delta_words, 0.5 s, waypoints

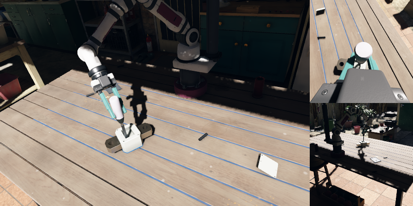R -198 469 609, 34 77 -54, -85 1 -52, 33. Camera 650, -8 59 80, 99 14 0

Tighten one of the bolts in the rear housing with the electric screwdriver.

R right 1 down 14 near 1 tipaway 0 close 33
